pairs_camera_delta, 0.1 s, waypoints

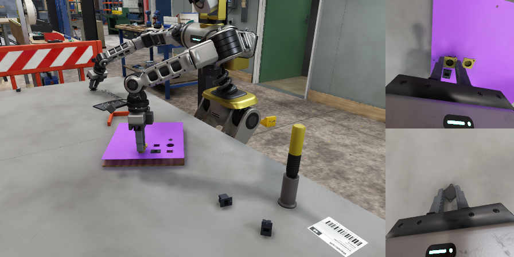R -605 -258 1785, -47 63 63, 59 -31 75, 26. L -171 56 970, 1 94 33, 1 -33 94, 28. Base. Camera 485, 0 -92 -39

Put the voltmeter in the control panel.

R: position x=+0 y=+0 z=+0 rotation rx=-0.1 ry=+0.0 rz=+0.0 grip=-10 | L: position x=+0 y=+2 z=+0 rotation rx=+2.5 ry=+0.2 rz=+0.0 grip=-10 | base forward=+0 left=+0 turn_left=+0.0
